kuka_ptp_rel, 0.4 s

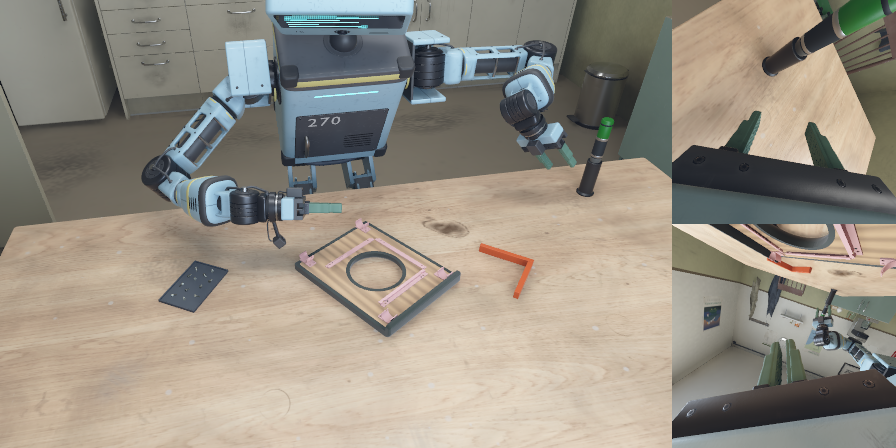R joints 67 49 -44 111 -48 36 80, 503 -89 173, 19 98 -2, -85 16 -51, 8. L joints 129 95 -101 135 -131 104 -20, 369 542 137, 18 63 -75, 78 37 50, 62. Torso joints 341. Base. Camera 1480 -264 876, -79 14 -60, 18 98 -1

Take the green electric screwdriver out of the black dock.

R: PTP_REL {A1 -0.59, A2 9.18, A3 -4.18, A4 4.22, A5 1.98, A6 -26.59, A7 18.84}
R: GRIP(9.1)
L: PTP_REL {A1 -3.22, A2 9.09, A3 -1.76, A4 3.56, A5 -13.19, A6 -3.35, A7 -33.31}
SET_torso({t1 1.4})
